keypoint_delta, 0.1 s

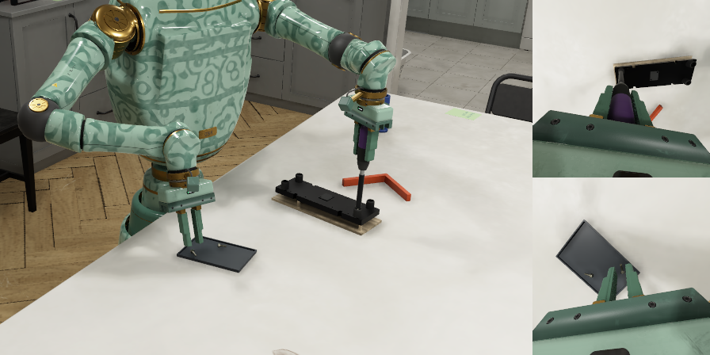R -120 810 1414, 17 95 -25, -84 1 -54, 17. L 250 653 1562, 0 100 0, -53 0 85, 31. Base. Camera 851, 2 42 91, 100 -5 0

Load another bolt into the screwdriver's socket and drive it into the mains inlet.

R500500500 L500500500516500475484500526
